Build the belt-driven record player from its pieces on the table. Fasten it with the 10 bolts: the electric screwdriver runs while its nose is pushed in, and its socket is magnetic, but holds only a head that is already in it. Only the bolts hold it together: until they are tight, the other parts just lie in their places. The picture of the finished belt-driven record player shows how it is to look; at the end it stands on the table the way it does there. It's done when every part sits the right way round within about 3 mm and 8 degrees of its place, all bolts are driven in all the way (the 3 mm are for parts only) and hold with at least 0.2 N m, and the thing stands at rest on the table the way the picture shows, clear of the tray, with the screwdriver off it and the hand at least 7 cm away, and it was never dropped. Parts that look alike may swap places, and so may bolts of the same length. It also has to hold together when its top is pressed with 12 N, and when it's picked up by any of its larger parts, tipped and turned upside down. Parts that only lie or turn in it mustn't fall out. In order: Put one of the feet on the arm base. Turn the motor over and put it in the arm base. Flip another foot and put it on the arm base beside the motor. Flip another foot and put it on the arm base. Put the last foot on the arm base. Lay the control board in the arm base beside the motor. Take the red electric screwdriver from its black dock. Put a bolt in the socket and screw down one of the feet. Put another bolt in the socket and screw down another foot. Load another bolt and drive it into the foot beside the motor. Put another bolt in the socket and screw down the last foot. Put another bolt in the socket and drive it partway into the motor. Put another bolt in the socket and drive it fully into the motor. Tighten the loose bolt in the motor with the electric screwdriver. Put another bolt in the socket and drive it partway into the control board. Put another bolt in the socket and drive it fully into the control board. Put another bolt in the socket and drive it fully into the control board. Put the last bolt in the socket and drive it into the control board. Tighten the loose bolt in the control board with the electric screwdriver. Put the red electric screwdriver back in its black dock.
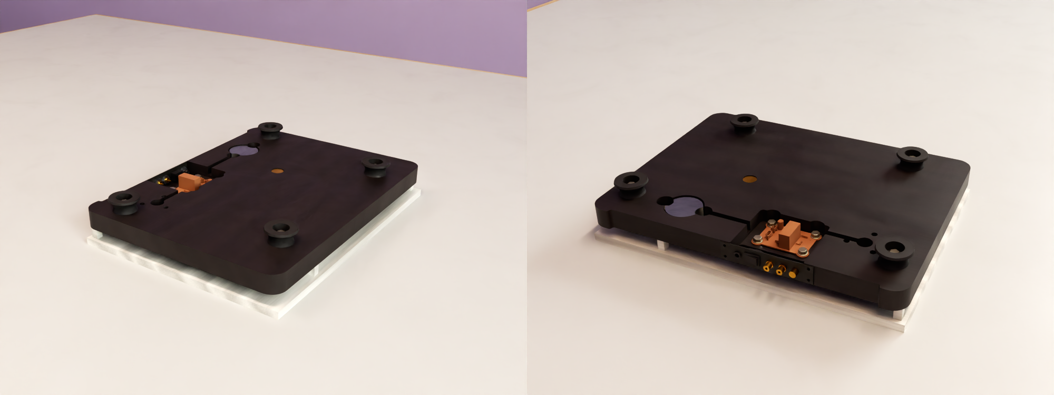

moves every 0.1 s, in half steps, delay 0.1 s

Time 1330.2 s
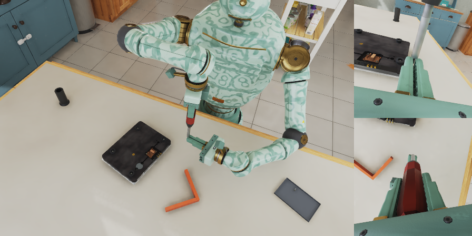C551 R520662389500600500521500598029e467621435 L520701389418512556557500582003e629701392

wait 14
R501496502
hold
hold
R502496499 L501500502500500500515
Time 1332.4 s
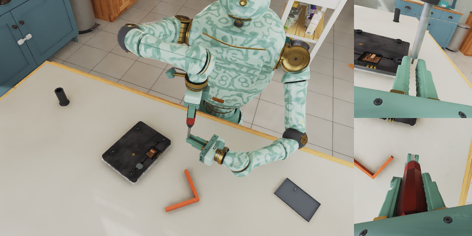C551 R520662389500600500521500598029e467621435 L520701389418511556557500582013e629701392

L504498498
R493498505 L518498492501500497500
R480500510 L540500481501500493500
R462506512 L565502473503498481500
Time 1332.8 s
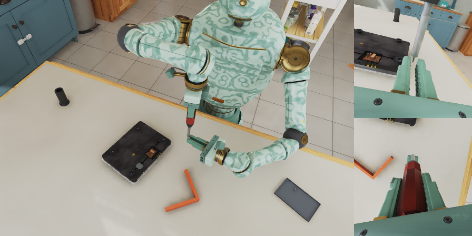C551 R519662389500600500521500598029e465621436 L523701387418512556557499582009e632700391

R441516509 L586504467506494463500
R430526503 L600508465509492449500
R425530496 L605512465510488442500
R423532493 L607514466509482438500
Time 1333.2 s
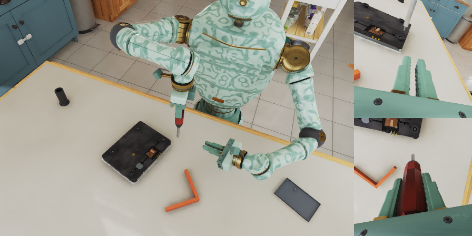C551 R504668390500600500521500598029e456625443 L545703379423537552546475585009e649688388

R423534491 L609512466509478438500
R424536495 L609512466507476439500
R433536500 L608514464505474439500
R451532503 L610514463503470440500
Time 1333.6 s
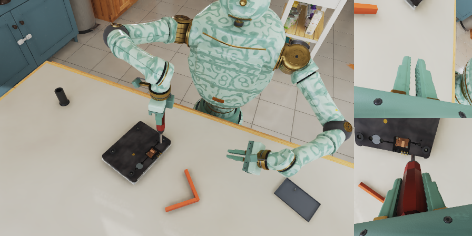C551 R488676388500600500521500598029e449630449 L568707371438566542514456589009e663674387

R473522503 L615512463502466441500
R489510500 L615510463499462444500
L615508463495460446500
R499500503 L613510464491458447500
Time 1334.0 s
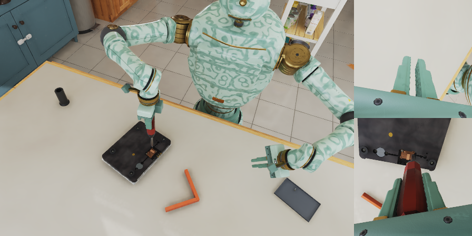C551 R484680388500600500521500598029e447632451 L590709364457585529476458588009e673663391

L612510462488458451500
L614510462487456453500
L612514462483456455500
L598526466482460462500
